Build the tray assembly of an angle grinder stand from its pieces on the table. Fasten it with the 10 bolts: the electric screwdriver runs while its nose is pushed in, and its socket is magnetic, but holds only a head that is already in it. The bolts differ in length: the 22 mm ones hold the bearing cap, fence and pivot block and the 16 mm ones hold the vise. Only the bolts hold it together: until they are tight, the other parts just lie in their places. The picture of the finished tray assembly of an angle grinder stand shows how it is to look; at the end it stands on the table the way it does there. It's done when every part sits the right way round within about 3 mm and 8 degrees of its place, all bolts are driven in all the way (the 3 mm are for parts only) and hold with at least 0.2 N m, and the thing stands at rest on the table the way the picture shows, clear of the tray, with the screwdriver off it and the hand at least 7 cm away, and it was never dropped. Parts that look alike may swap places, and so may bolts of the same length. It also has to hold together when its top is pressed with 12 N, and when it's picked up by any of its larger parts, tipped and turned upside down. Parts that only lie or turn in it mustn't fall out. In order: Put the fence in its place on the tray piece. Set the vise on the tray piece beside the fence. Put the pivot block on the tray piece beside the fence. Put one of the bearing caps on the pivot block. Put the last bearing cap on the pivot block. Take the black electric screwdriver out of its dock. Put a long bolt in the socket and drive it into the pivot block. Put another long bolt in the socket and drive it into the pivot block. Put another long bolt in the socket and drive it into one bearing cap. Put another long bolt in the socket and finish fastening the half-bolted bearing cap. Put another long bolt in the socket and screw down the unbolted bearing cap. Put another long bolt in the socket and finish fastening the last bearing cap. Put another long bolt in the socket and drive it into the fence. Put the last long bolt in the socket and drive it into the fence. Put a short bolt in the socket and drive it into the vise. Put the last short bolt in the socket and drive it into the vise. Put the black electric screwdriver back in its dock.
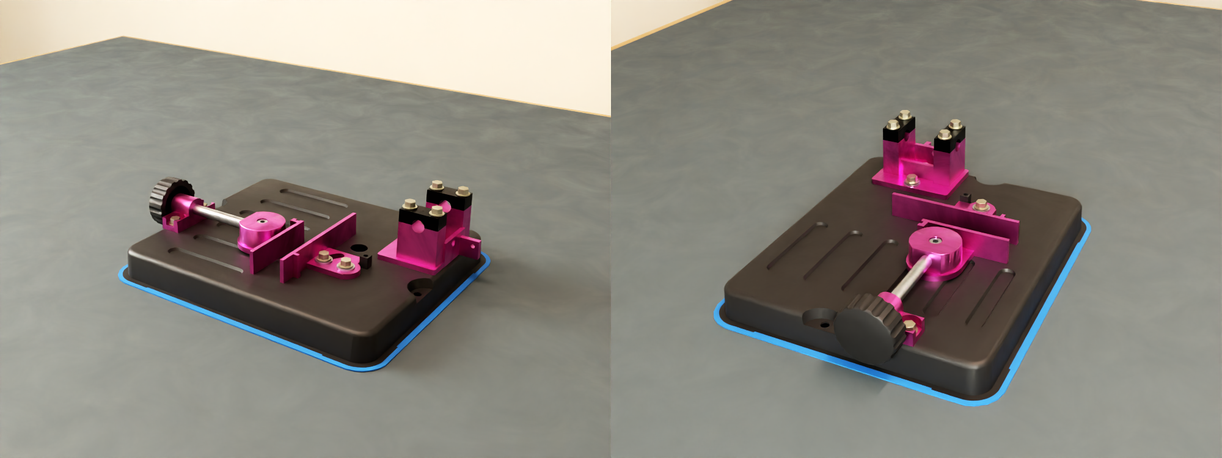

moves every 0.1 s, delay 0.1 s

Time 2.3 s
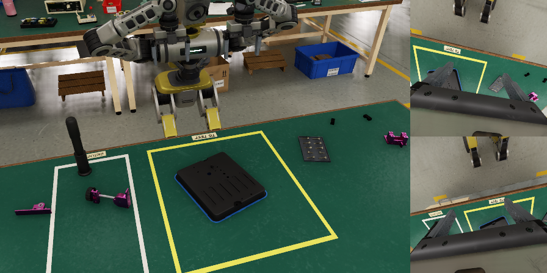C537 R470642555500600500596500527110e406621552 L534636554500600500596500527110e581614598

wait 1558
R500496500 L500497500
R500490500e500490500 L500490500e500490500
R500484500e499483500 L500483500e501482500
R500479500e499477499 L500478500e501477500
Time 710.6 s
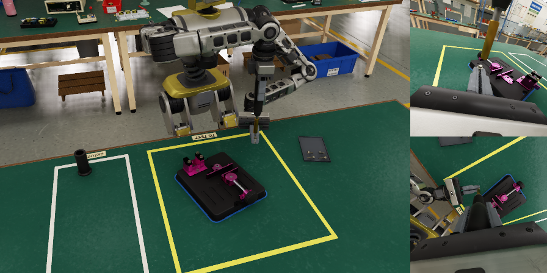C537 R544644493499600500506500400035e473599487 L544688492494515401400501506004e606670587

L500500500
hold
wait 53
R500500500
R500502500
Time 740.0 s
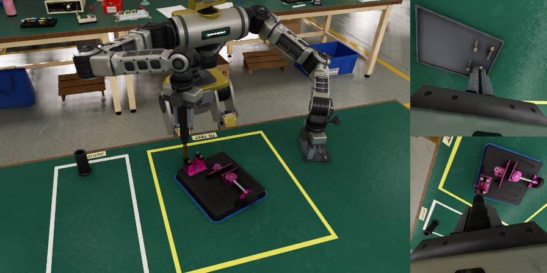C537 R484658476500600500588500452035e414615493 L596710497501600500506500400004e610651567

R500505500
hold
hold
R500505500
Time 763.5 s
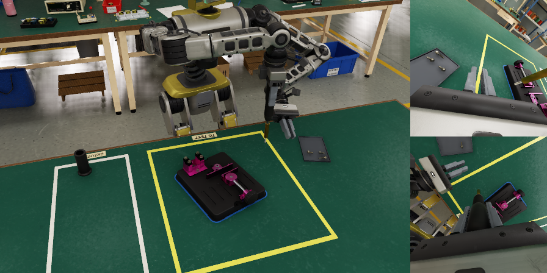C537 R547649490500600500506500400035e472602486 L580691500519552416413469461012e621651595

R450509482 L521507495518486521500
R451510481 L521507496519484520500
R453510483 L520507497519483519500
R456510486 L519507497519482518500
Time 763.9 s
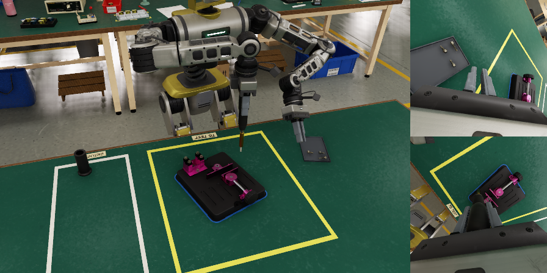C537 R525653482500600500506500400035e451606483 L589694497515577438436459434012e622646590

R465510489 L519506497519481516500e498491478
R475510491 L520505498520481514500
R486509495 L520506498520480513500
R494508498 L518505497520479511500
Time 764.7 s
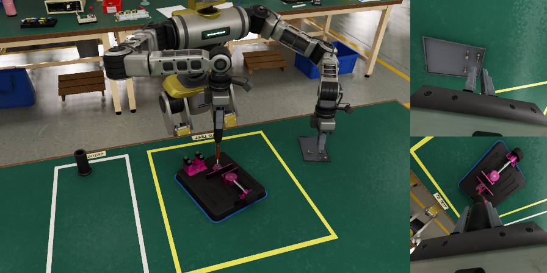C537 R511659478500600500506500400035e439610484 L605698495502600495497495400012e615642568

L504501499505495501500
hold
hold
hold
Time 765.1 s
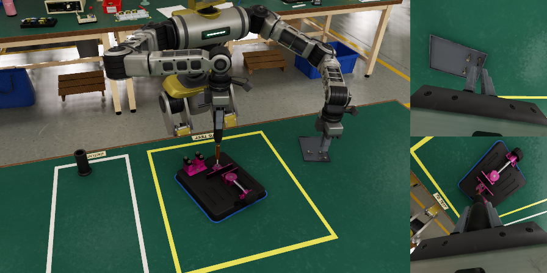C537 R511659478500600500506500400035e439610484 L606698494501600501503501400012e613642565

hold
hold
hold
hold
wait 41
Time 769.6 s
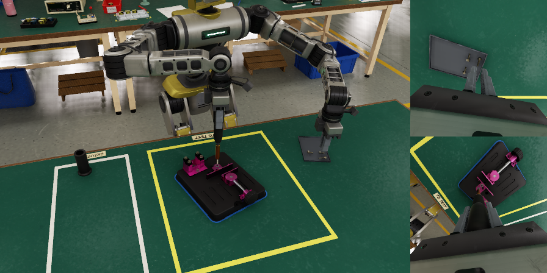C537 R511659478500600500506500400035e439610484 L606698494501600501503501400012e613642565

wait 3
R500500501
R500502501
R500504500
R500504500
R500504500
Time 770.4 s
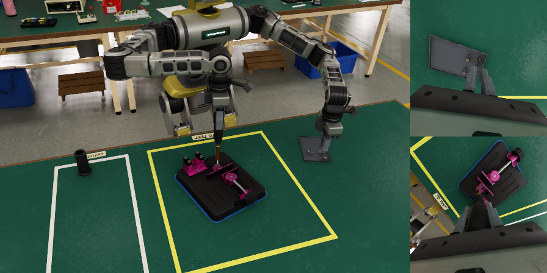C537 R511661478500600500506500400035e439611484 L606698494501600501503501400012e613642565

R500503500
R500502500
R500501501
R500502500
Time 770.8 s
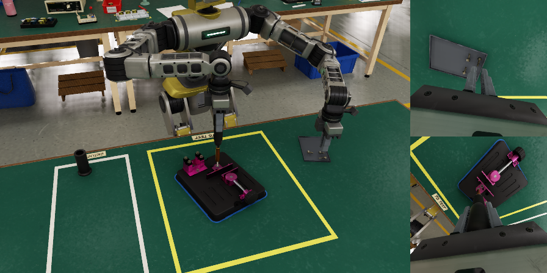C537 R511662478500600500506500400035e439611484 L606698494501600501503501400012e613642565

hold
hold
hold
hold
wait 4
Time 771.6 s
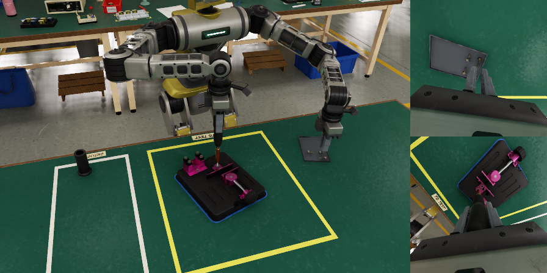C537 R511663478500600500506500400035e439611484 L606698494501600501503501400012e613642565

hold
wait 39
R500500501 L500503500
R500503501 L500508501
R500505500 L501514501
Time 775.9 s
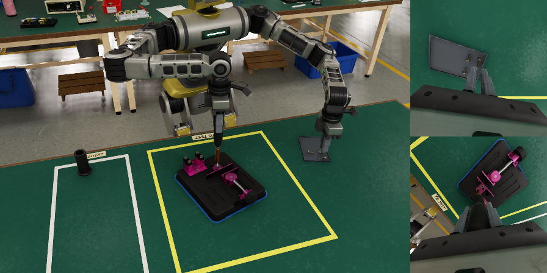C537 R511664478500600500506500400035e439612483 L606700494501600501503501400012e613642566

R500506500 L501518501500501500500
R500506500 L500519501
R500505500 L501516501
R500504500 L501511501
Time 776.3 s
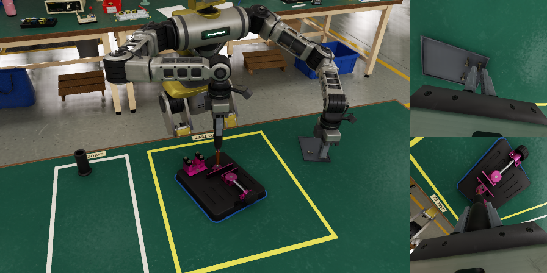C537 R511666478500600500506500400035e439613483 L606707495501600501502501400012e612645566

R500507500 L500507500
R500507500 L500504501
L500502504
R500505500 L500501505
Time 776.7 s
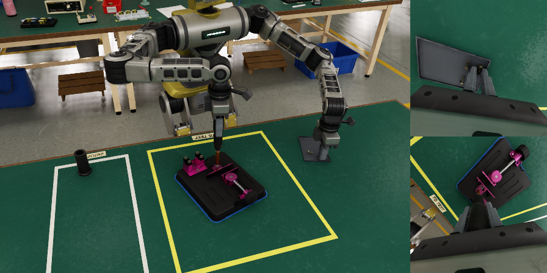C537 R511667478499600500506500400035e439613483 L606709496501600501502501400012e612646566

L500500503
R500506500 L500501501
L500503500
L500504499
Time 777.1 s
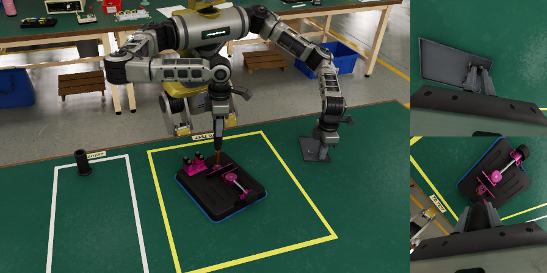C537 R511667478499600500506500400035e439613483 L606710496501600501502501400012e612646567

L500503499
L500502499
L500502500500500500489
R500505500
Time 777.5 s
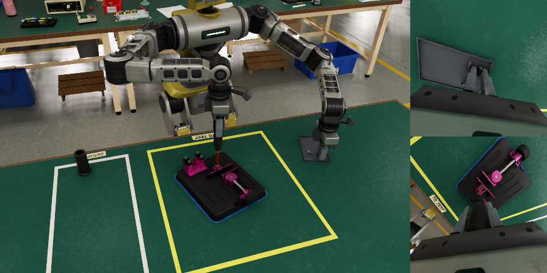C537 R511667478499600500506500400035e439613483 L606710496501600501502501400004e612647567

L500502500500500500500
R500505500
Re499499500
R500506500
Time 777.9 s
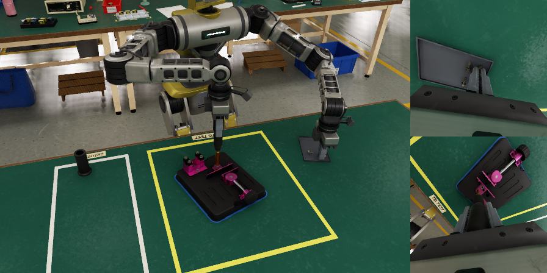C537 R511668478499600500506500400035e439613483 L606710496501600501502501400004e612646567

hold
hold
hold
hold
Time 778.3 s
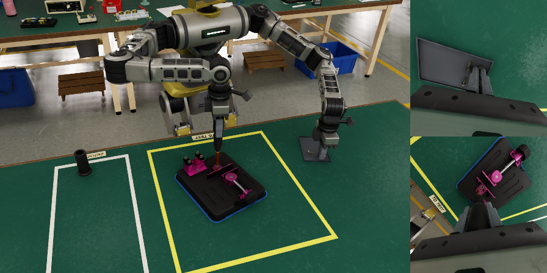C537 R511668478500600500506500400035e439613483 L606710496501600501502501400004e612646567

hold
R500505500
hold
R500505500
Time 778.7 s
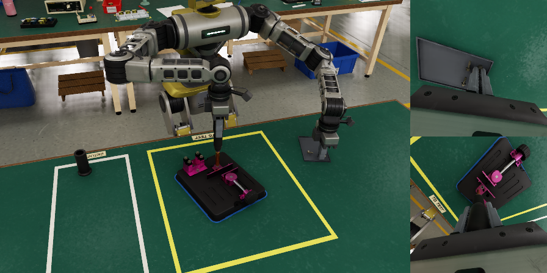C537 R511668478500600500506500400035e439613483 L606710496501600501502501400004e612646567

hold
R500505501
R500505500
R500505500
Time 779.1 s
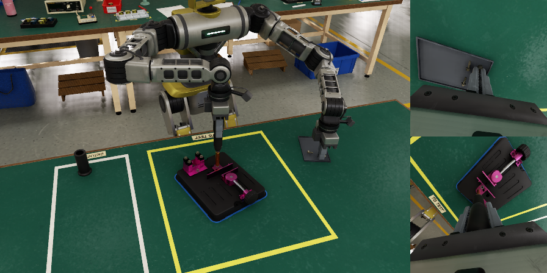C537 R511668478500600500506500400035e439613483 L606710496501600501502501400004e612646567

R500505500
hold
R500505500
hold
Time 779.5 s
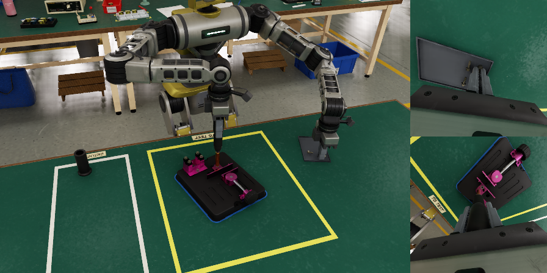C537 R511668478500600500506500400035e439613483 L606710496501600501502501400004e612646567

R500505500
hold
R500505500
hold
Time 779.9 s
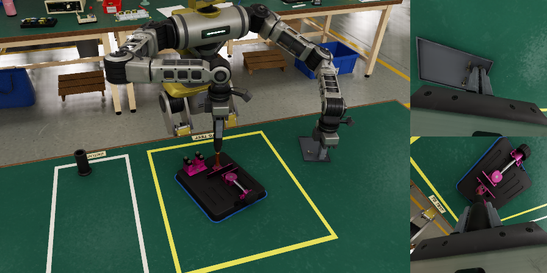C537 R511669478500600500506500400035e439613483 L606710496501600501502501400004e612646567

hold
hold
hold
hold
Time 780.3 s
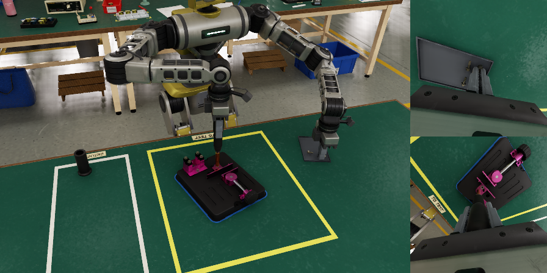C537 R511669478500600500506500400035e439613483 L606710496501600501502501400004e612646567

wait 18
L500500500
R500503500 L500496500
R500500500 L499490499499501500500
R501496500 L497484498495505499500
R501492500 L493482498492508497500
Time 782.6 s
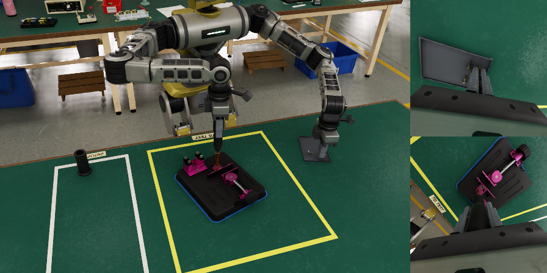C537 R511668478499600500506500400035e439613483 L606706496501600498499498400004e614645569

R501485501 L489485498488513495500
R501477501 L485488498484517494500
R500477501 L483492499482519492500
R500480500 L482494499480520490500
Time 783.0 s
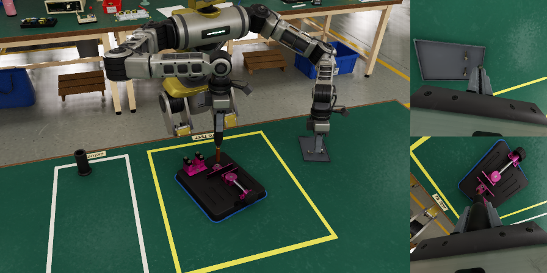C537 R511660478500600500506500400035e439610484 L600701495508596475475477406004e618645578

R500486500 L481494499480521488500
R504491501 L482493499481520487500
R511493504 L482494499481519485500
R520493507 L482494499481518484500
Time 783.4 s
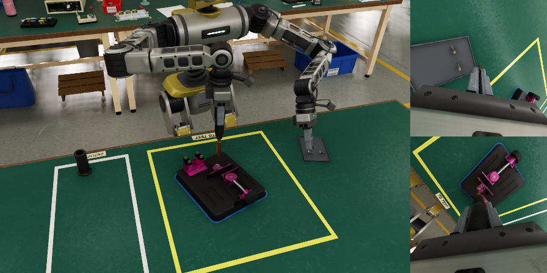C537 R513656479500600500506500400035e442608483 L592698495513582445443461428004e621646587

R531491511 L481492499482517482500
R540489513 L481491498482515481500
R546486514 L482491498482514479500
R548484515 L481491499482513478500
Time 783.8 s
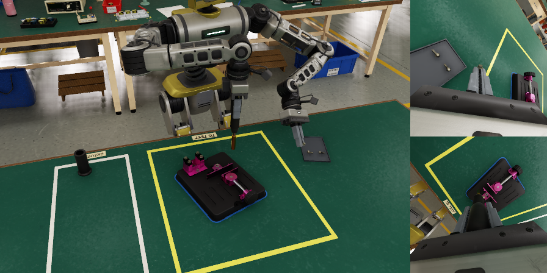C537 R529651484499600500506500400035e458605483 L584694494517560422418465455004e620651592

R548484516 L481490501482511477500
R548485516 L481489502482510477500
R549485515 L482490501483508478500
R548486515 L484491501485506479500
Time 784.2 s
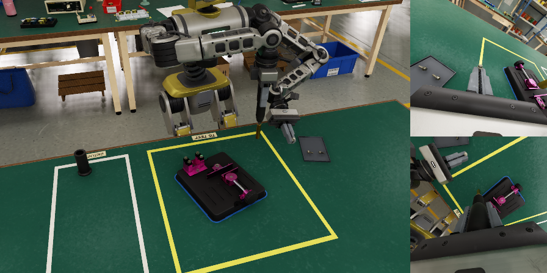C537 R551645490499600501506501400035e480601488 L575690495520531407404486475004e616658594

R546488515 L488492501489504483500
R541492513 L492494501492503489500
R532498510 L496497500495501495500
R521503506 L498499500498500498500
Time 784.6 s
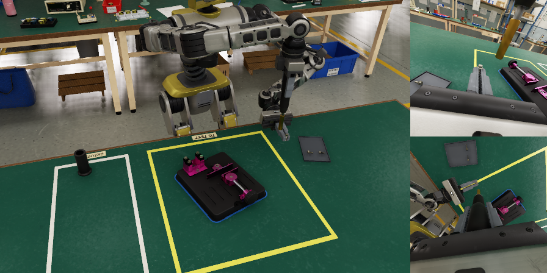C537 R568642496499600500506500400035e497599498 L571688495520515403402500480004e614661594

R511507502
R504508500 L500500500
hold
hold
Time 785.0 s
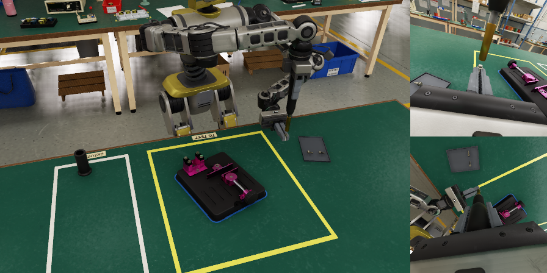C537 R571645496500600500506500400035e500601499 L571688495520515403402501480004e614662594

hold
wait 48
R500500501
R500502500
R500504499
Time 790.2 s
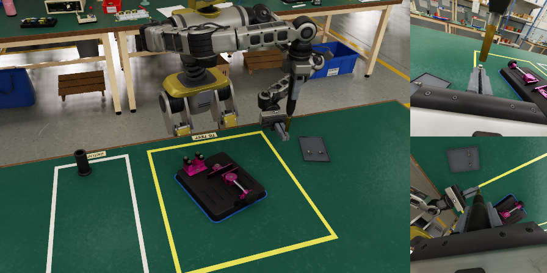C537 R571645497500600500506500400035e500601499 L571688495520515403402500480004e614662594

R500505499
R500505500
R500504500
R500503500
